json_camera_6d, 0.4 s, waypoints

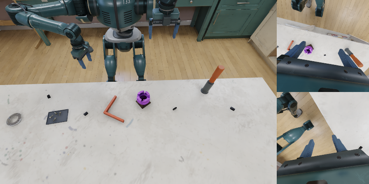R -319 -180 826, 1 56 83, -32 79 -53, 60. L 121 -285 674, 1 56 83, 100 -3 1, 110. Base. Camera 724, -1 -56 -83
{"right": {"position": [-0.319, -0.180, 0.826], "rotation": [0.948, 0.256, -0.189, -0.318, 0.786, -0.530], "gripper": 0.060}, "left": {"position": [0.121, -0.285, 0.674], "rotation": [-0.031, -0.830, 0.557, 0.999, -0.031, 0.010], "gripper": 0.110}, "base": [0.000, 0.000, 0.000]}

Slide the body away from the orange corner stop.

{"right": {"position": [-0.319, -0.179, 0.826], "rotation": [0.949, 0.254, -0.186, -0.315, 0.787, -0.530], "gripper": 0.060}, "left": {"position": [0.121, -0.285, 0.674], "rotation": [-0.031, -0.830, 0.557, 0.999, -0.031, 0.010], "gripper": 0.110}, "base": [0.010, 0.016, 0.000]}
